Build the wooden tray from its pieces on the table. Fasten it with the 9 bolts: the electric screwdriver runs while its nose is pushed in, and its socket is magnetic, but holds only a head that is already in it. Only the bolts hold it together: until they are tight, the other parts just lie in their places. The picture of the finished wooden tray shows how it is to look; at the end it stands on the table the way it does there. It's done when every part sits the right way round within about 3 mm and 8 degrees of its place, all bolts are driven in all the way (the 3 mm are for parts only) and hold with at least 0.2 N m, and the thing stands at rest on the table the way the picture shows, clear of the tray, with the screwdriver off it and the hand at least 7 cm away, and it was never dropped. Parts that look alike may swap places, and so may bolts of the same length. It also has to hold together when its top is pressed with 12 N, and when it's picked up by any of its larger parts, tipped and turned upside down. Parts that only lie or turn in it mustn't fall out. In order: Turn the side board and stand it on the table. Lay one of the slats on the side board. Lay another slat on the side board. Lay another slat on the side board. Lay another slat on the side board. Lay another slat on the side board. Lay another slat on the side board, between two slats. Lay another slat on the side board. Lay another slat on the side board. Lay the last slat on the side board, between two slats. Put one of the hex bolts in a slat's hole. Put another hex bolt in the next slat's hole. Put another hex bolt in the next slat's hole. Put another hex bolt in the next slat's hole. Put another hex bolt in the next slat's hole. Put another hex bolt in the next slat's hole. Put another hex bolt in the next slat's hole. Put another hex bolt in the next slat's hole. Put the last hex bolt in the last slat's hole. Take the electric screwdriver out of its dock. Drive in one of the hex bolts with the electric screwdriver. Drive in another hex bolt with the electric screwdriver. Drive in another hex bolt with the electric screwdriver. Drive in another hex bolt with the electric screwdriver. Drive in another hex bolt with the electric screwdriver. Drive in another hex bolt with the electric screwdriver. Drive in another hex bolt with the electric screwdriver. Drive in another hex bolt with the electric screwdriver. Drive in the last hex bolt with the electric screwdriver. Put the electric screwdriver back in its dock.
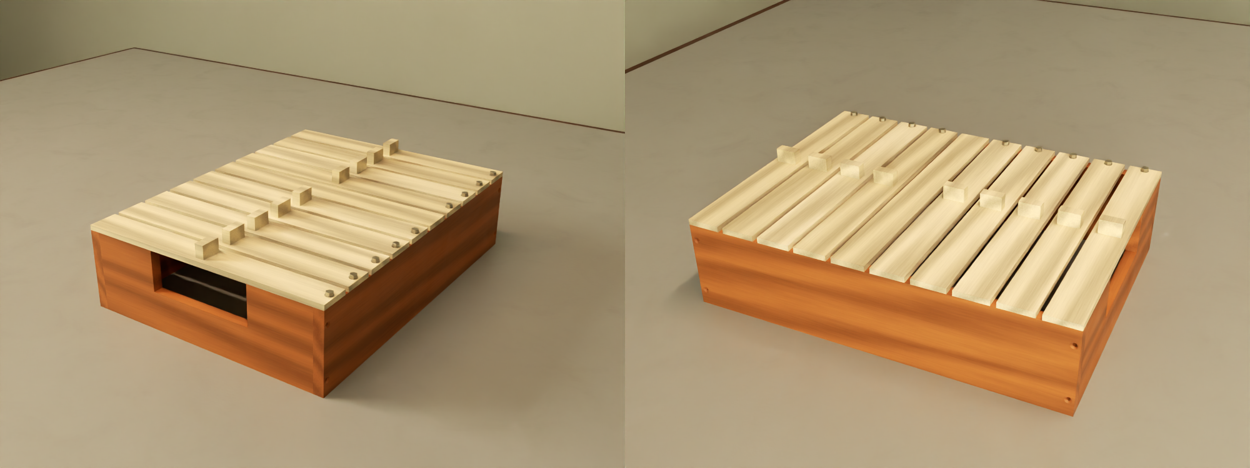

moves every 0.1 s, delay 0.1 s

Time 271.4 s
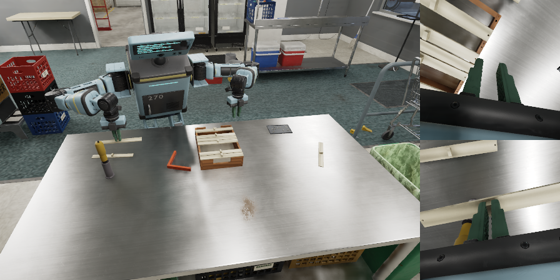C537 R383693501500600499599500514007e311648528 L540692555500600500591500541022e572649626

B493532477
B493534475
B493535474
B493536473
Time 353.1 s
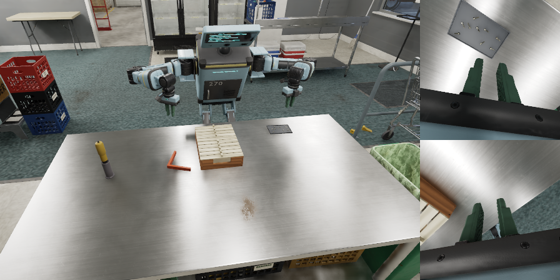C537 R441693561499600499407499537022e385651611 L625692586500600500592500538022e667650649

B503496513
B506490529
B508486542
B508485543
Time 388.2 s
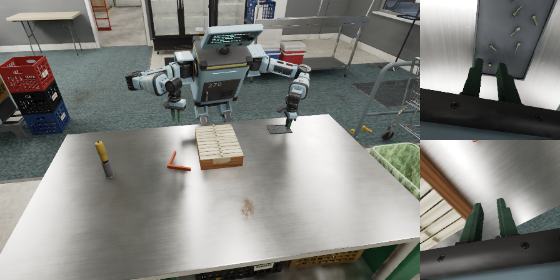C537 R452693547499600499403499524022e389651589 L628730580500600500499500600015e660664649

L501506501500498500500
L500506500
L500506500
L500505500
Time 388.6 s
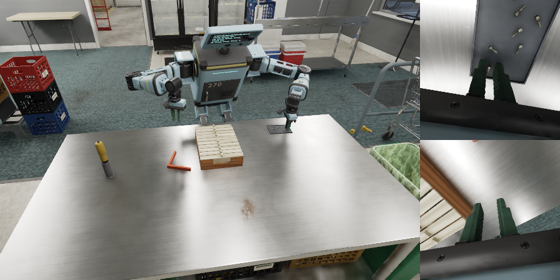C537 R452693547499600499403499524022e389651589 L628732580500600500498500600012e659665649

L500505500
L500505501
L500505501
L500504500
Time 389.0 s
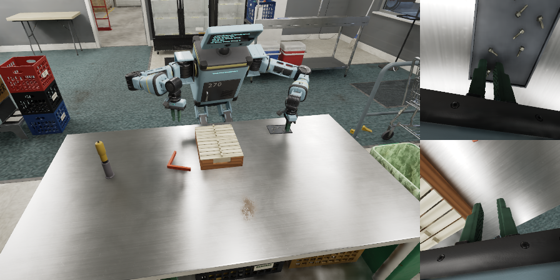C537 R452693547499600499403499524022e389651589 L628734580500600500498500600012e659665649

L500500500
hold
hold
hold
hold
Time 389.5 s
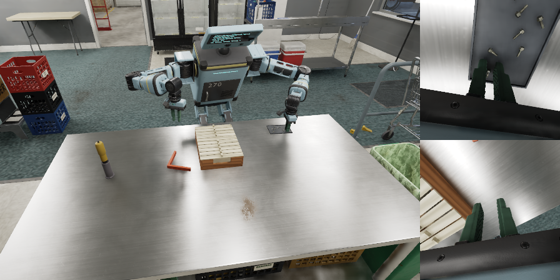C537 R452693547499600499403499524022e389651589 L628734580500600500498500600012e659665649

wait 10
L500500500500500500488
hold
hold
hold
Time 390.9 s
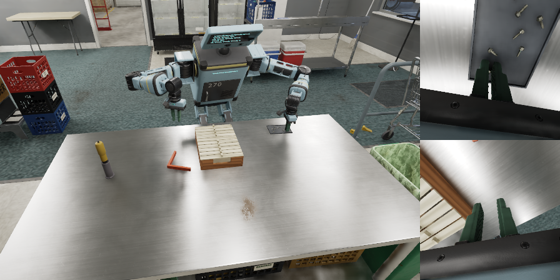C537 R452693547499600499403499524022e389651589 L628734580500600500498500600006e659665649

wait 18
L500499500
L500495500
L500488499
L500478499
L499468499
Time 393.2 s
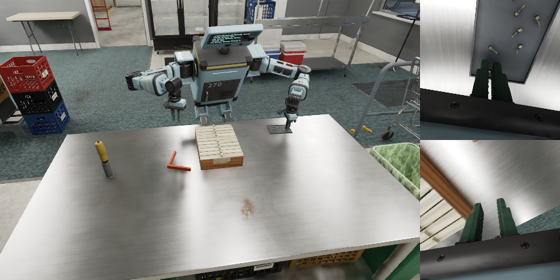C537 R452693546499600499403499524022e389651589 L628729580500600500498500600006e660664650

L494460498500500503500
L485458497500499507500
L470466495500499513500
L456475492500500519500
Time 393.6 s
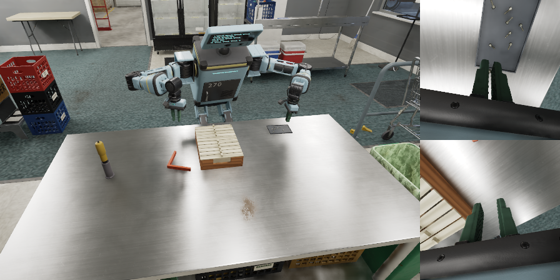C537 R452693547499600499403499524022e389651589 L621712578489599499497500600006e660660649

L448485488499500522500e496503487
L446492486499500524500
L446496487499499524500
L446496488499499524500
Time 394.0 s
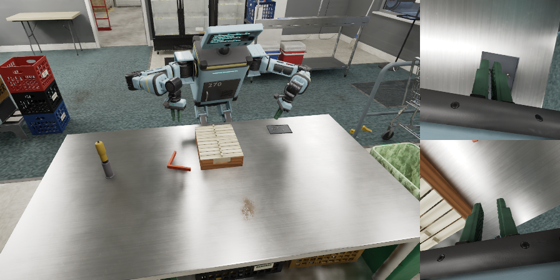C537 R452693546499600499403499524022e389651589 L598707573456590498496500600006e658663642

L447493488498499525500
L448492488498499525500e492516488
L447492488499500524500
L447492488499500524500
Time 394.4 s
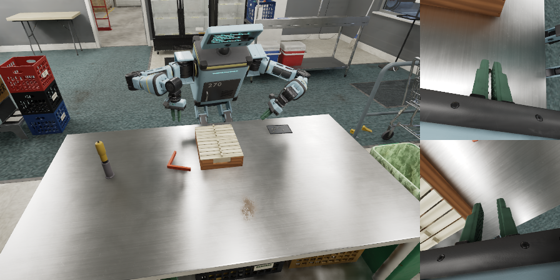C537 R452693547499600499403499524022e389651589 L574703568427568497496500600006e654671636

L447492489499499524500
L448491490499499524500
L449492490498499524500
L450496490498499523500
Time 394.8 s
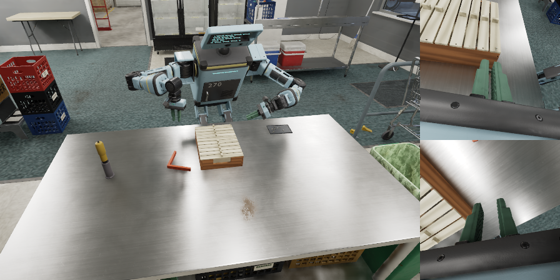C537 R452693547499600499403499524022e389651589 L551700563407537496495500600006e645684630

L455509490499500518500e472534488
L463521492500500512500
L476522495500499507500
L488518498
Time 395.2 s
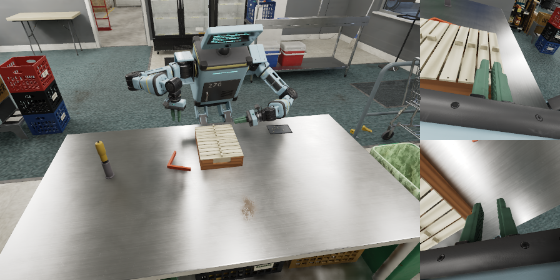C537 R452693546499600499403499524022e389651589 L535706560402518495495500600006e633698626

L496512500
L498507501
hold
hold
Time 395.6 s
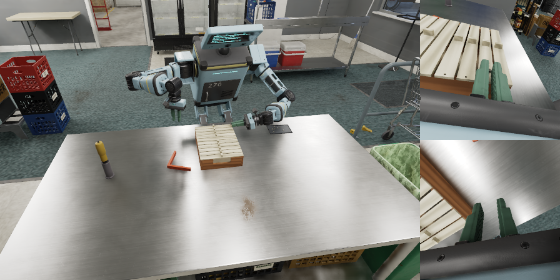C537 R452693547499600499403499524022e389651589 L533710560402518495495500600006e632699626

L500500500
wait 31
L500502500
L500503500
L500503500
L500503500
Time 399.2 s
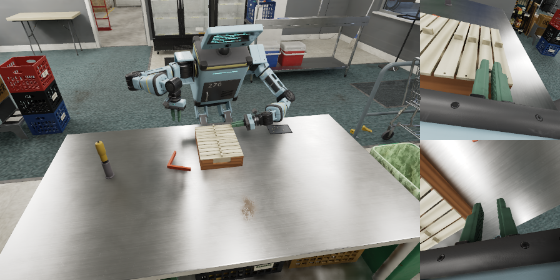C537 R452693547499600499403499524022e389651589 L533710560402518495495500600006e632700626

L500503500
L500502500
L500502500
hold
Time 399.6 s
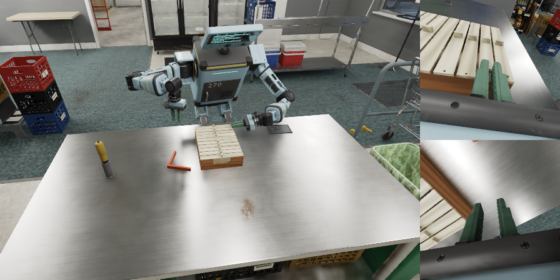C537 R452693547499600499403499524022e389651589 L533711560402518495495500600006e631700627

L500502500
L500502500
L499502500
L499502500
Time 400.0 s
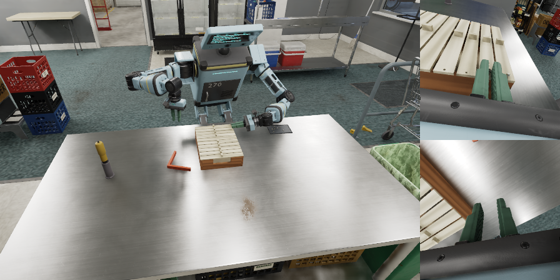C537 R452693547499600499403499524022e389651589 L533712560402518495495500600006e631701627

L500502500
L501502500
hold
hold
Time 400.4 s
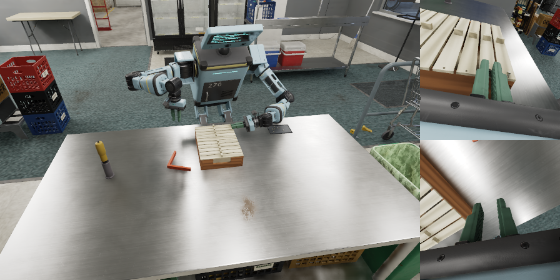C537 R452693547499600499403499524022e389651589 L533713560402518495495500600006e631701627

hold
hold
hold
hold
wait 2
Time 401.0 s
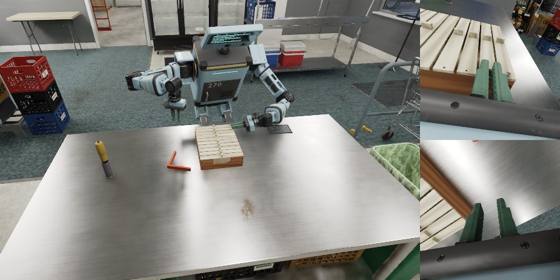C537 R452693547499600499403499524022e389651589 L533713560402518495494500600006e631701627

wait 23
L500500500500500500514
L500500500500500500508
hold
hold
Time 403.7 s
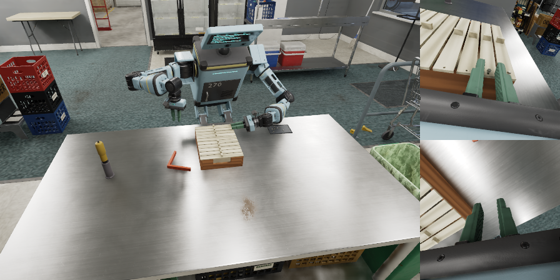C537 R452693547499600499403499524022e389651589 L533713560402517495494500600014e631701627

hold
L503497501
L508492501500500500504
L514483500
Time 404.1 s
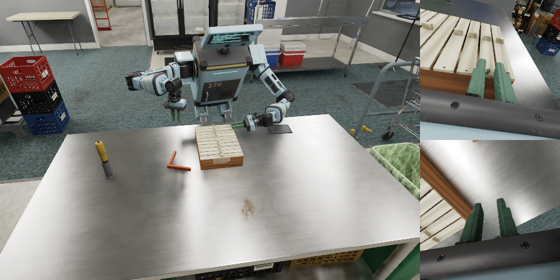C537 R452693546499600499403499524022e389651589 L535711560402518495494500600016e632700627

L519475499500500499504
L527473501504500495500
L534477504508499490500
L541488508513496484500
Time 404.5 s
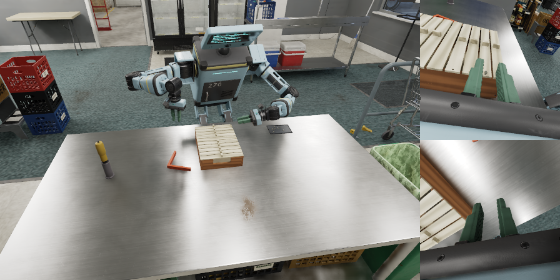C537 R452693546499600499403499524022e389651589 L547701561403526495493494600020e641690629

L545500510517494479500
L547506512519492476500e525456511
L548508512519490476500
L549508511517489476500
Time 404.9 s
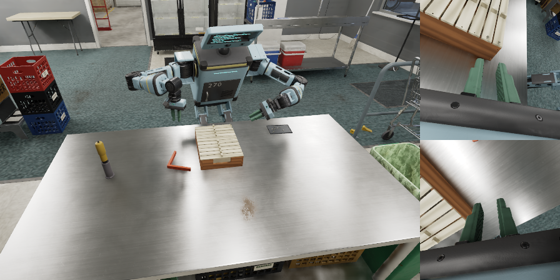C537 R452693546499600499403499524022e389651589 L567702566419558495475473593020e652672634

L550509511516488475500
L551507509515486475500
L551505509514485475504
L550506510512484475500
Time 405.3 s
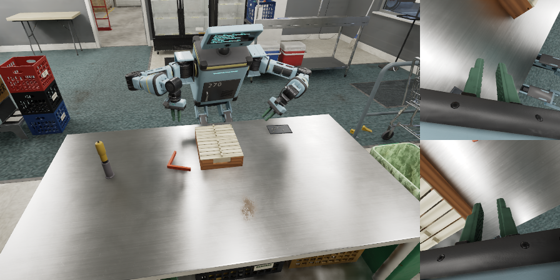C537 R452693547499600499403499524022e389651589 L590705570447585497445468577020e657661639

L549507511510483475500e505482509
L550509512508482474497
L549513511506482475500
L542523509504484479500
